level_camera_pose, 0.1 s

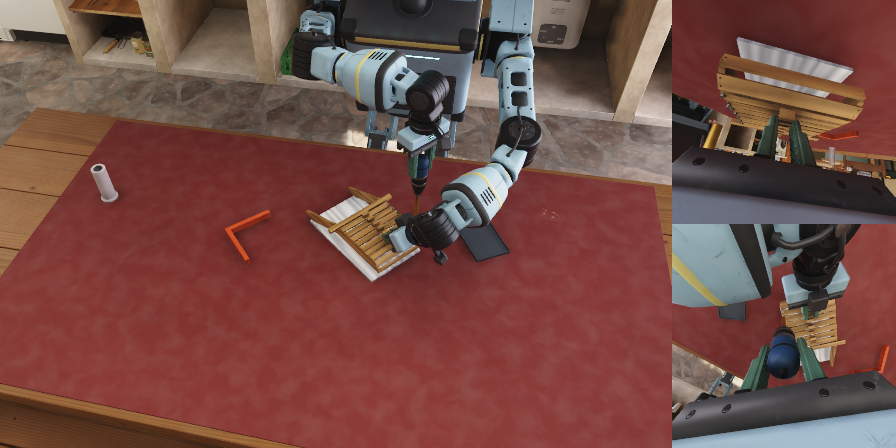R 163 953 1040, 0 100 0, -80 0 -60, 36. L 101 1138 1001, -43 70 56, -79 0 -61, 17. Base. Camera 1241, -2 74 67, 100 3 0
R541738510500600500420500440036 L525785500457570556421500439017 B500500500

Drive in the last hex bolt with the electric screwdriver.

R541738510500600500420500440026 L525786500457571556421500439010
